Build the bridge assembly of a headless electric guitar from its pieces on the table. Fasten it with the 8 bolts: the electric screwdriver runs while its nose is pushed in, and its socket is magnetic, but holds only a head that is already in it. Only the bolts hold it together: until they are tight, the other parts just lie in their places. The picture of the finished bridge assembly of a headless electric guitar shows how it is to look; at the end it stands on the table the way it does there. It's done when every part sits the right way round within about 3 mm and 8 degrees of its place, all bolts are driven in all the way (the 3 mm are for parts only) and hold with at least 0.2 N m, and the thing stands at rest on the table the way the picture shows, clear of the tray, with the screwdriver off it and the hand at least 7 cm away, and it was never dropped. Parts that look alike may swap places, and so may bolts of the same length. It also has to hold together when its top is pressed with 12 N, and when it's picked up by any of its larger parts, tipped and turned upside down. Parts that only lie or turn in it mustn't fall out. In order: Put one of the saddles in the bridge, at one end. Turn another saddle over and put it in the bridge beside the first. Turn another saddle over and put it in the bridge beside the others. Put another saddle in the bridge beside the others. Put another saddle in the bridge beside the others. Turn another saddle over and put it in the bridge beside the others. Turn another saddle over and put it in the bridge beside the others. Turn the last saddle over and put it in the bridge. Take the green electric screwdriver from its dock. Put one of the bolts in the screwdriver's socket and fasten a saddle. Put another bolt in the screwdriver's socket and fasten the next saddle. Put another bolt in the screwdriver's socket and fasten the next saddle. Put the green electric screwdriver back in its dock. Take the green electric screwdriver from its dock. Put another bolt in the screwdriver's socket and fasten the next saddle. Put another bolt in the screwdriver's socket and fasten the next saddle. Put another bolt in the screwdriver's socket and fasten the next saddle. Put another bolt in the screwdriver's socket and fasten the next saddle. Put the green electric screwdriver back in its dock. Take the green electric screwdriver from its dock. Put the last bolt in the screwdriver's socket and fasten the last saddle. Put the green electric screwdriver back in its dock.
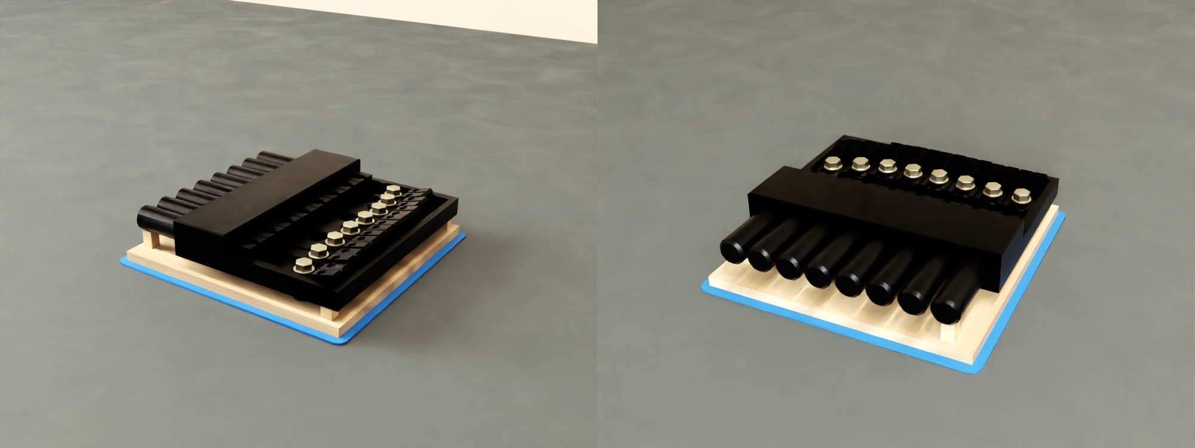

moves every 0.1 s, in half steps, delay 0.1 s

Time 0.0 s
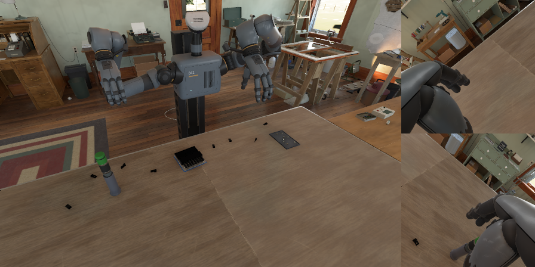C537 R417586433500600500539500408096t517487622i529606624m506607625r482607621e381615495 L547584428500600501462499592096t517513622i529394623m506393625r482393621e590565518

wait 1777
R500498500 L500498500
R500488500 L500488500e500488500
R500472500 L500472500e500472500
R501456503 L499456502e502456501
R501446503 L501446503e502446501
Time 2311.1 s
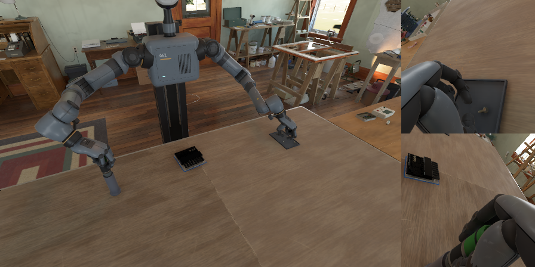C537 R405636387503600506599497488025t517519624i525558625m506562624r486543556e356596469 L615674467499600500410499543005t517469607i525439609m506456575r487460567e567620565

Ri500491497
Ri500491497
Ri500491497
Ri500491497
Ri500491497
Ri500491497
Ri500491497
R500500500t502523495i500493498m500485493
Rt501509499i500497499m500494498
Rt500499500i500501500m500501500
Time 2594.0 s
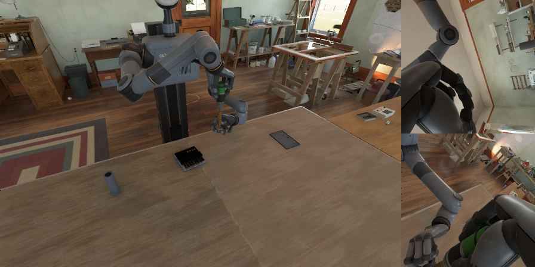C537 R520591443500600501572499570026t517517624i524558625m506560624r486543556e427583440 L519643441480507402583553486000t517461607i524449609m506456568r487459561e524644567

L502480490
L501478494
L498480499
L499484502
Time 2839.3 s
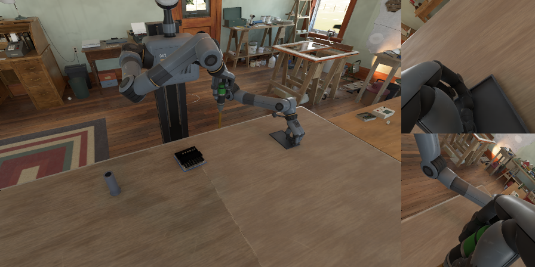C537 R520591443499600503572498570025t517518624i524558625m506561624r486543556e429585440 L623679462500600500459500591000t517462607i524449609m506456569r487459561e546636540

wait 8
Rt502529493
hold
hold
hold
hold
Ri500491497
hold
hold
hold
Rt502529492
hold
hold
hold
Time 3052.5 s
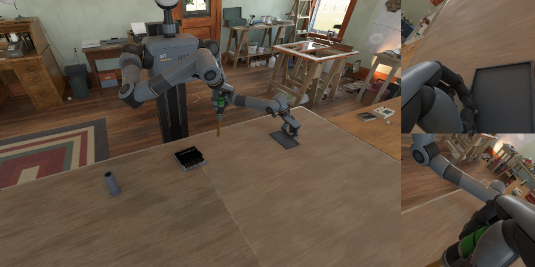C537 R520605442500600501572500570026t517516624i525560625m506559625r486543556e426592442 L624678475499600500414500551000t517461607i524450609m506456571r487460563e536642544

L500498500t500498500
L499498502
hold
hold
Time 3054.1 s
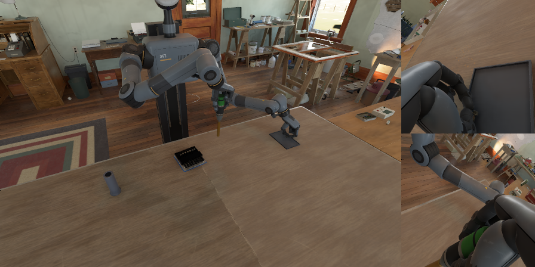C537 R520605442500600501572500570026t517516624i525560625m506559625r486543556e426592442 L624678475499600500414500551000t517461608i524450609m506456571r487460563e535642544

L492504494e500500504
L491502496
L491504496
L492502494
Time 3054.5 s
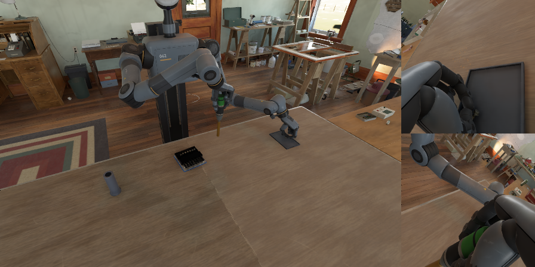C537 R520605442500600501572500570026t517516624i525560625m506559625r486543556e426592442 L622678474499600500414500551000t517460608i524450609m506456571r487460563e535642545

L497494497
L502486501i500501499
L505474509t501501500i500498500m500500501r500500501
Ri499485495 L505470513t501505500i501493500m500500502r500500502
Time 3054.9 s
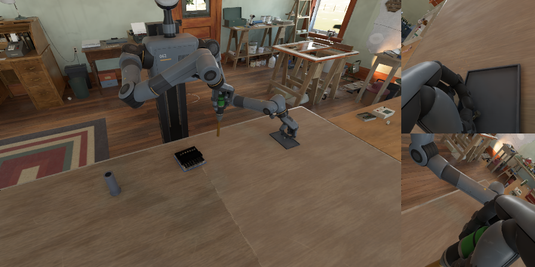C537 R520605442500600501572500570026t517516624i525560625m506559625r486543556e426592442 L621677473499600500414499551000t517460608i524450609m506456571r487460563e535642544

L502480510t501508500i501490500m500500503r500500503
Lt500507500m500500503
Ri499485494
hold
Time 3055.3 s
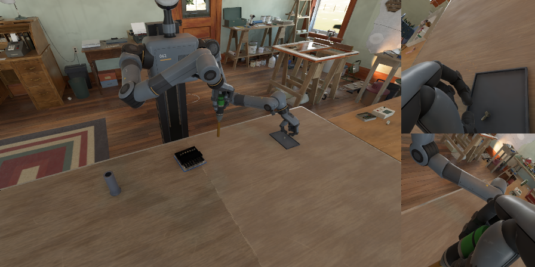C537 R520605442500600501572500570027t517516624i525560626m506559625r486543556e426592442 L622673475499600499414500551003t518467608i525440609m506456574r487460566e535642545

hold
hold
hold
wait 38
L500484500500498500500
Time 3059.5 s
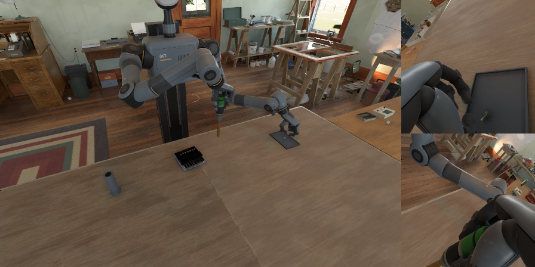C537 R520605442500600501572500570026t517516624i525560625m506559625r486543556e426592442 L622673475499600500414500551005t517469608i525439609m506456575r487460566e535642545

L499464502500494500500
L497450503500488500500
L493450506500478500500
L493464506500470500500e502498495
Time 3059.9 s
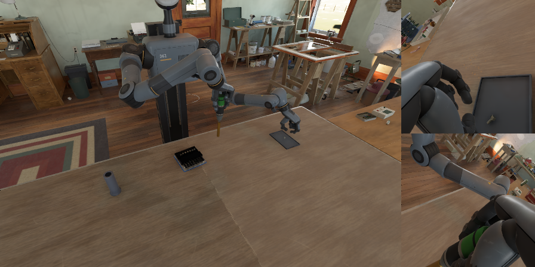C537 R520605442500600501572500570026t517516624i525560625m506559625r486543556e426592442 L621667475499600499412500547005t517469608i525439609m506456575r487460566e536642544

L493484506500468500500e508498506
L493498506502470501500
L493502506502470501500
L492514503500470500500e496502494
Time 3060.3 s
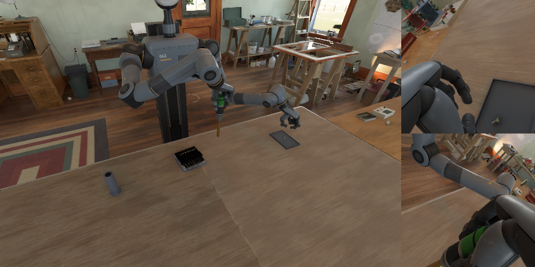C537 R520605442500600501572500570026t517516624i525560625m506559625r486543556e426592442 L620663476499600500403499526005t517469608i525439609m506456575r487460566e536642543

L492534503500470500500e502502510
L495548507500476500500
L498550505500486500500
L497538501500494500500
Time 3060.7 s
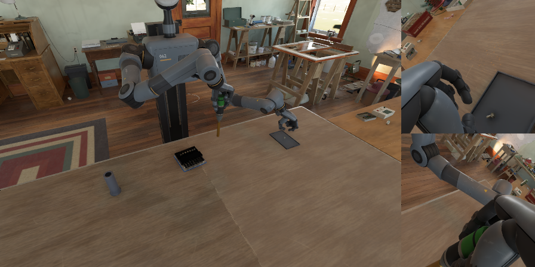C537 R520605442500600501572500570026t517516624i525560625m506559625r486543556e426592442 L619669476499600499400499505005t517469608i525439609m506456575r487460566e535642543

hold
hold
hold
L501500503
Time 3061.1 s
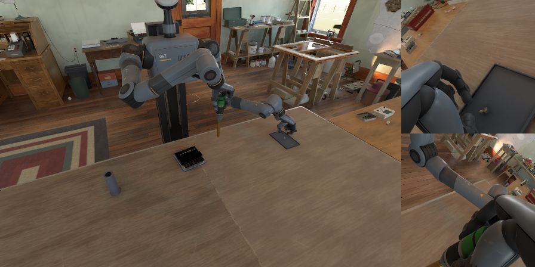C537 R520605442500600501572500570026t517516624i525560625m506559625r486543556e426592442 L619674476499600499400499503005t517469608i525439609m506456575r487460566e534642543

hold
hold
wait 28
L499502497
L498506495
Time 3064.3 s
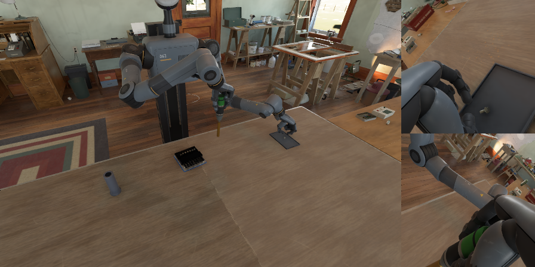C537 R520605442500600501572500570026t517516624i525560625m506559625r486543556e426592442 L619674476499600499400499503005t517469608i525439609m506456575r487460566e534642543

L499508493
L499510493
L499508493
L501508494
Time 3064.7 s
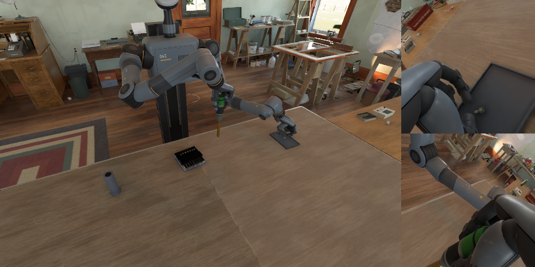C537 R520605442500600501572500570026t517516624i525560625m506559625r486543556e426592442 L619676475499600500400499503005t517469608i525439609m506456575r487460566e534642542

L502508496
L501508498
L500508500
L498508499e504500506
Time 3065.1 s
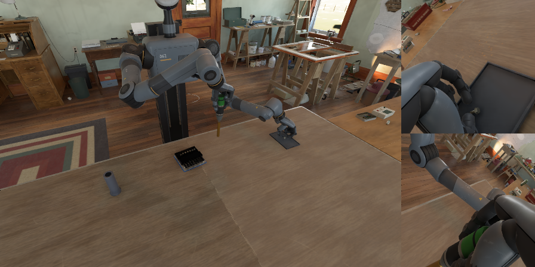C537 R520605442500600501572500570026t517516624i525560625m506559625r486543556e426592442 L619678474499600499400499503005t517469608i525439609m506456575r487460566e534642542

L497506501
L499504502
L500504500
hold
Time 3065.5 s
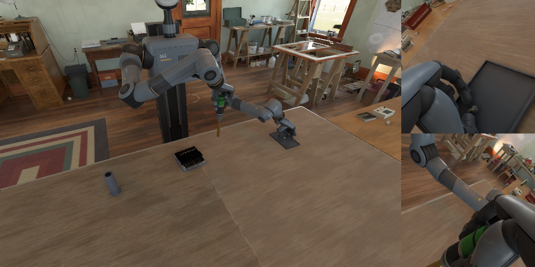C537 R520605442500600501572500570026t517516624i525560625m506559625r486543556e426592442 L619679474499600499400499503005t517469608i525439609m506456575r487460566e535642542

L500502500
L500504500
L500500500
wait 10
L499500502t500496500i500503500
Lt500494500i500505500
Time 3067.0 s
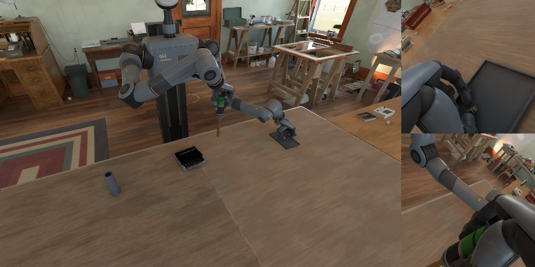C537 R520605442500600501572500570026t517516624i525560625m506559625r486543556e426592442 L619679474499600499400499503005t517469607i525439609m506456575r487460566e535642542

hold
Li500505500
Lt500498500i500505500
Lt500498500i500505500
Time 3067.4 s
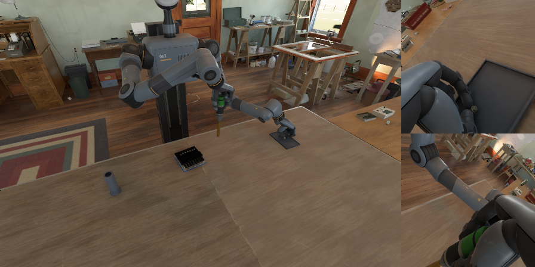C537 R520605442500600501572500570026t517516624i525560625m506559625r486543556e426592442 L619679474499600499400499503000t517463607i525444609m506456575r487460566e535642542

Lt500497500i500504500
Lt500501500i500501500
Lt501499499i500502498m500500499
Lt501496497i500505496m500500497r500500497
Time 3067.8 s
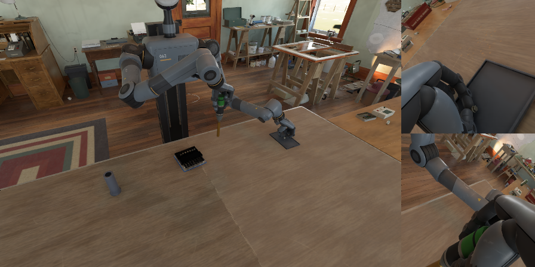C537 R520605442500600501572500570026t517516624i525560625m506559625r486543556e426592442 L619679474499600499400499503000t517462608i524448609m506456575r487460566e535642542

Lt501494497i499506496
Lm500500497r500500497
Lm500500497r500500497
Lt502497499i500504498m500500497r500500497
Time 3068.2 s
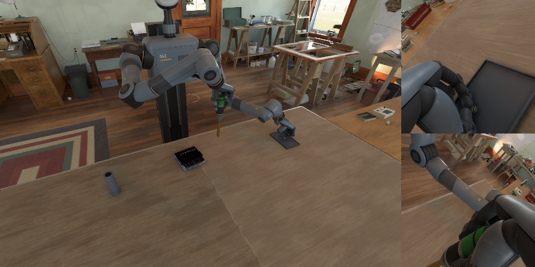C537 R520605442500600501572500570026t517516624i525560625m506559625r486543556e426592442 L619679474499600499400499503000t517461606i524449608m506456572r487460564e535642542

Lm500500497r500500497
Lm500500497r500500497
Lt501497499m500500497r500499498
Lm500500497
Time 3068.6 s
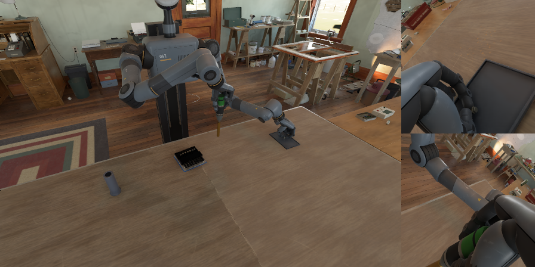C537 R520605442500600501572500570026t517516624i525560625m506559625r486543556e426592442 L619679474499600499400499503000t517461606i524449609m506456568r487459560e535642542

Lr500499499
Li500504497
hold
hold
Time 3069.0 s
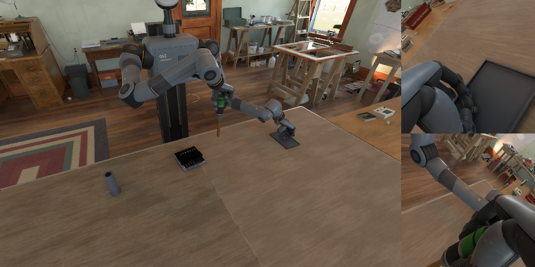C537 R520605442500600501572500570026t517516624i525560625m506559625r486543556e426592442 L619679474499600499400499503000t517461606i524449609m506456565r487458558e535642542

hold
Lt502498500i500503498m500500501r500500501
Lm500500502
Lr500500502
Lt501498500m500500502
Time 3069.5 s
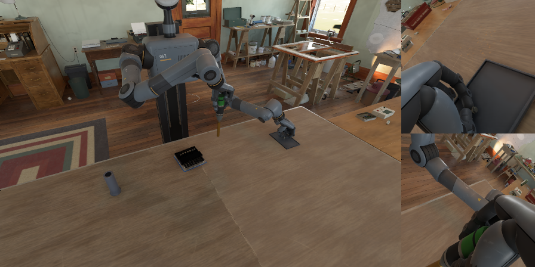C537 R520605442500600501572500570026t517516624i525560625m506559625r486543556e426592442 L619679474499600499400499503000t517461607i524449609m506456567r487458559e535642542

L500500500
hold
hold
hold
L499496502
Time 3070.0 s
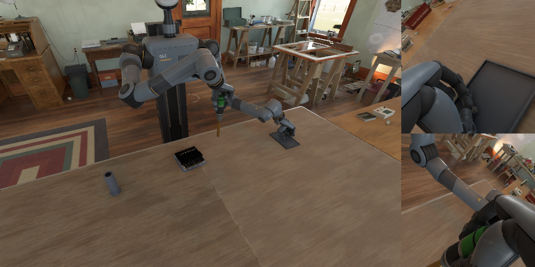C537 R520605442500600501572500570026t517516624i525560625m506559625r486543556e426592442 L619679474499600499400499503000t517461607i524449609m506456568r487458560e535642542

L499492502
L499488502
L498482499
L498476499
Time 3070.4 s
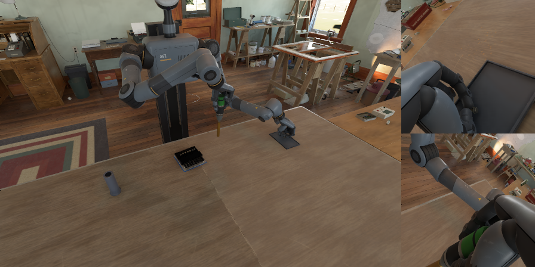C537 R520605442500600501572500570026t517516624i525560625m506559625r486543556e426592442 L619678474499600499400499503000t517461607i524449609m506456568r487458560e535642543

L496472498
L486478496494504504500e502502514
L470488493487508510500e500504530
L453494488478512514500
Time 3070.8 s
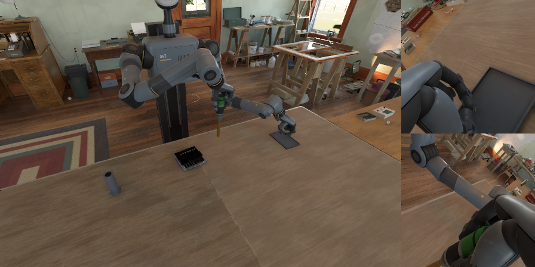C537 R520605442500600501572500570026t517516624i525560625m506559625r486543556e426592442 L617673474498600498400498504000t517461607i524449609m506456568r487458560e535642543

L444492484475514517500e481510533
L436492481473516521500i500504497e487508540
L436490481472516523500e493504545
L436490481472516523500e494502543
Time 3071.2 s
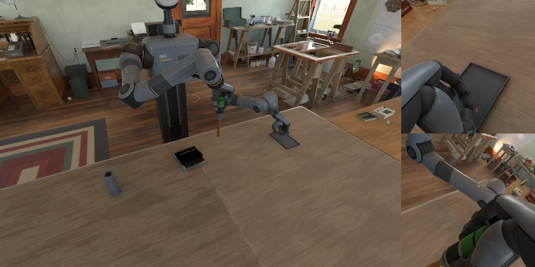C537 R520605442500600501572500570026t517516624i525560625m506559625r486543556e426592442 L606671470485597482402488515000t517461607i524449609m506456568r487458560e532644551

L437492483474516524500
L436492481473518525500e483504523
L437490479473518525500e495500531
L436490481475516526500
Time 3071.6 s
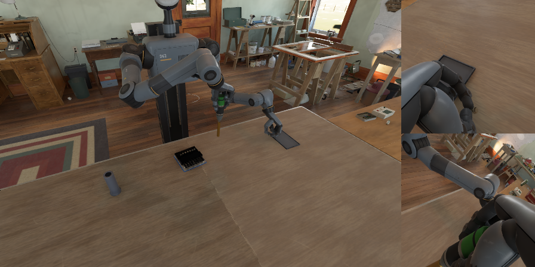C537 R520605442500600501572500570026t517516624i525560625m506559625r486543556e426592442 L591669466466588466408476530000t517461607i524449609m506456568r487458560e529645558

L434492482477516527500e487502518
L436494481477516527500e500498524
L439494480479516528500e505496524
L439492480481516529500
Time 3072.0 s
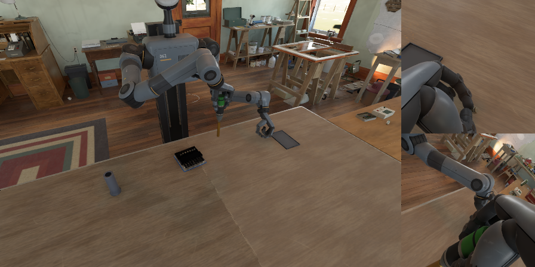C537 R520605442500600501572500570026t517516624i525560625m506559625r486543556e426592442 L577666461446573457418466546000t517461607i524449609m506456568r487458560e528645563

L439490480481516529500
L437492479480516530500e502498510
L437494479482518531500
L439494480483516529500e501500498
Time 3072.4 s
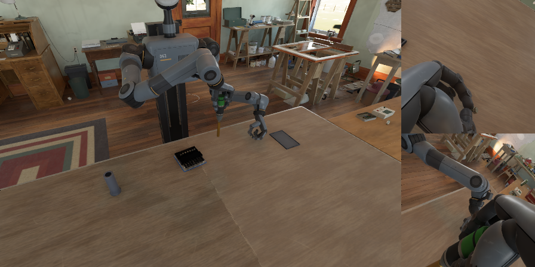C537 R520605442500600501572500570026t517516624i525560625m506559625r486543556e426592442 L563663457427552456433457560000t517461607i524449609m506456568r487458560e527644565

L438492477484516530500
L436494476484516530500e508500497
L436494476485516533500
L438498477487516534500
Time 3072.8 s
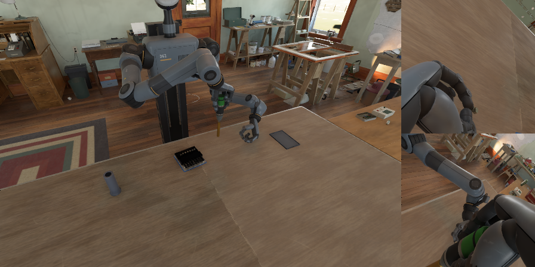C537 R520605442500600501572500570026t517516624i525560625m506559625r486543556e426592442 L550661452413529461451452573000t517461607i524449609m506456568r487458560e527645564

L437498474488516532500e505500483
L435498473488516532500e515498485
L436496476491516531500
L448494479492512527500e504500480
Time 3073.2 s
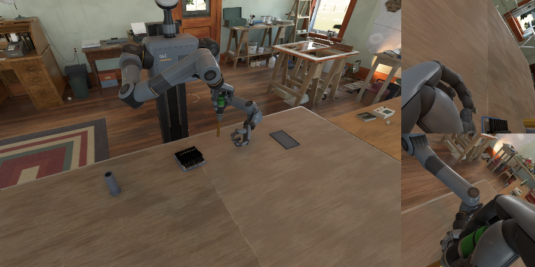C537 R520605442500600501572500570026t517516624i525560625m506559625r486543556e426592442 L536660447405503470473450582000t517461607i524449609m506456568r487458560e528645560

L454496484496510520500e511496490
L453494488498506510500
L447488487
L451488492
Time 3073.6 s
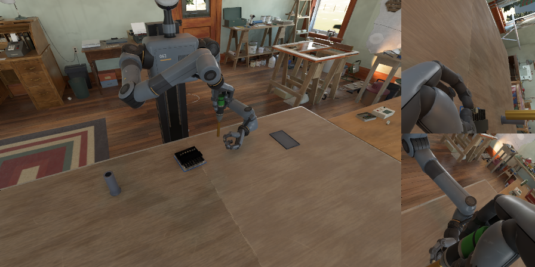C537 R520605442500600501572500570026t517516624i525560625m506559625r486543556e426592442 L525658443403487478487450586000t517461607i524449609m506456568r487458560e529645557

L468490494
L486496498
L496498500
hold
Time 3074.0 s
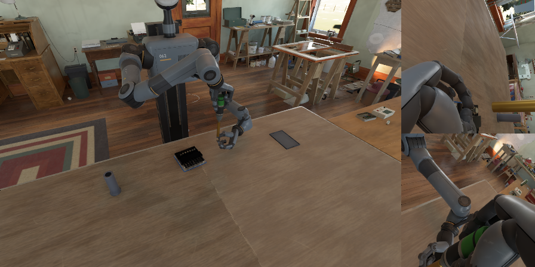C537 R520605442500600501572500570026t517516624i525560625m506559625r486543556e426592442 L518656442403487478487450586000t517461607i524449609m506456568r487458560e526645558

Lt502499500
hold
hold
L500500500
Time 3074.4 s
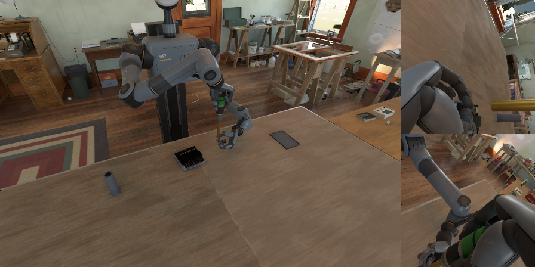C537 R520605442500600501572500570026t517516624i525560625m506559625r486543556e426592442 L518656442403487478487450586000t517461607i524449609m506456568r487458560e526645558

hold
hold
hold
hold
hold
hold
hold
hold
hold
hold
hold
hold
hold
Lt501498499
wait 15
Lt500498500
hold
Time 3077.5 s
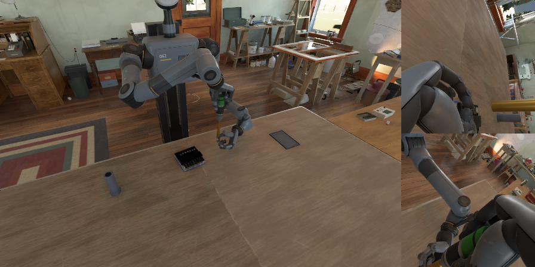C537 R520605442500600501572500570026t517516624i525560625m506559625r486543556e426592442 L518656442403487478487450586000t518461607i524449608m506456568r487458560e526645558

hold
hold
hold
Lt501499500
hold
